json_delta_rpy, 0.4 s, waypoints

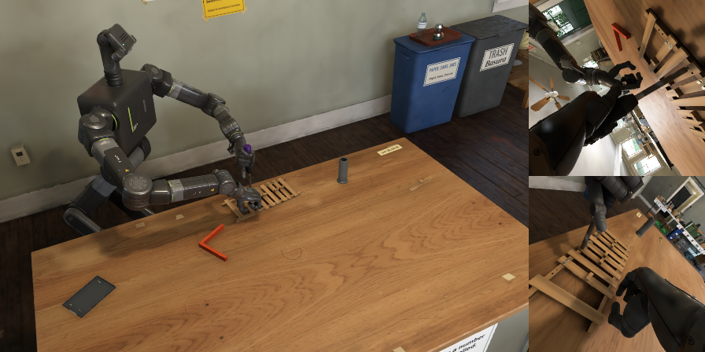R 570 -137 801, -1 0 -100, 67 75 0, 4, tips 17 33 106, 18 60 108, 6 43 74, -10 40 66, -22 39 59. L 579 -3 929, 95 -16 -26, 19 98 7, 0, tips 64 -96 79, 21 -29 72, 5 -27 62, -11 -25 57, -29 -45 74. Base. Camera 1045 -1456 2001, -24 77 -59, 96 26 -5

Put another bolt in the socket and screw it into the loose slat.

{"right": {"position": {"x": 0.2, "y": 0.1, "z": 0.1}, "thumb": {"thumb_x": -0.1, "thumb_y": 0.1, "thumb_z": 0.0}, "index": {"index_x": 0.0, "index_y": -0.1, "index_z": -0.1}, "middle": {"middle_x": 0.1, "middle_y": 0.0, "middle_z": -0.4}, "ring": {"ring_x": -0.1, "ring_y": 0.0, "ring_z": -0.8}, "little": {"little_x": 0.1, "little_y": 0.1, "little_z": 0.0}}, "left": {"position": {"x": -2.4, "y": 1.0, "z": -1.1}, "rotation": {"roll": -0.1, "pitch": -0.2, "yaw": 0.0}, "thumb": {"thumb_x": -0.2, "thumb_y": 0.4, "thumb_z": 1.0}, "index": {"index_x": 0.7, "index_y": 0.2, "index_z": -3.9}, "middle": {"middle_x": 0.2, "middle_y": -1.2, "middle_z": -1.3}, "ring": {"ring_x": 0.0, "ring_y": -0.8, "ring_z": -2.7}, "little": {"little_x": 0.0, "little_y": 0.1, "little_z": -0.2}}, "base": {"forward": -0.2, "left": 0.0, "turn_left": 0.0}}
